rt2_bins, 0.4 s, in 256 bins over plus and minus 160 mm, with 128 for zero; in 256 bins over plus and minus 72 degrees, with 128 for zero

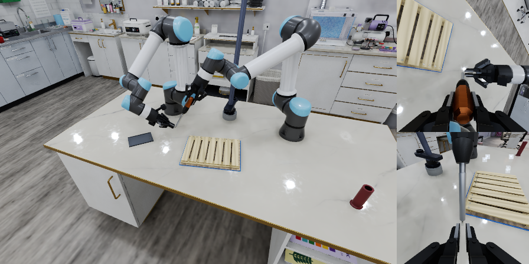R 368 -266 108, -39 68 -62, 87 50 0, 10. L 304 -155 261, 27 -43 -86, 43 -75 50, 29. Camera 1223 292 805, -73 -32 -60, -39 92 -3

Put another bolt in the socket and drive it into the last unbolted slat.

0 131 122 133 128 128 128 225 128 128 128 128 128 128 225
